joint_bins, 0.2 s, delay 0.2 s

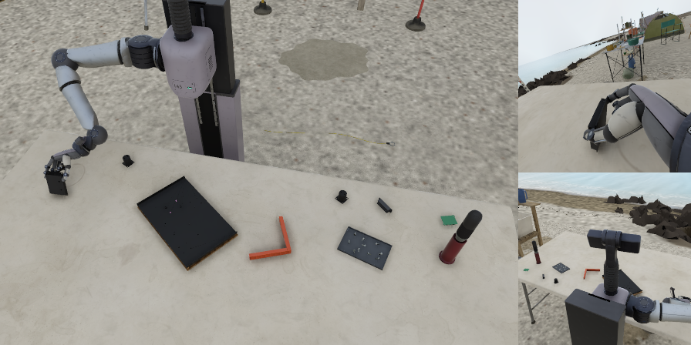R joints 94 74 50 118 -2 78 14, 512 -357 76, 90 0 -43, 0 -100 0, 37, tips 12 5 105, 13 71 105, 5 38 53, -9 36 47. Torso joints 703. Base. Camera 1229 541 1125, -64 -15 -76, -22 98 -1

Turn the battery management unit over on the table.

131 130 128 130 129 127 125 70 128 128 128 128 128 128 128 128 128 128 128 128 128 128 128 128
